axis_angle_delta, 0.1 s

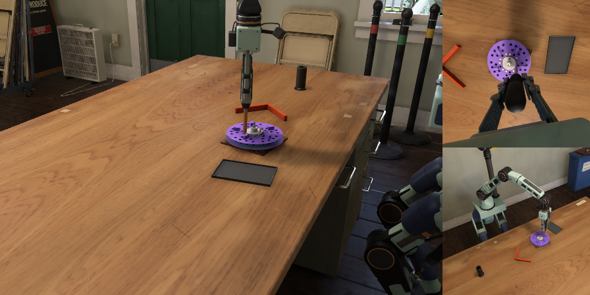R 561 293 154, 1 0 -100, -43 90 0, 32. Base. Camera 110 1312 509, 42 -81 -42, -89 -46 1

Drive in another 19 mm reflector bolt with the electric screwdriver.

position: 0.0 0.0 -0.3; rotation: -0.97 0.25 -0.07 0.1; gripper: 0.0
base: 0.0 0.0 0.0
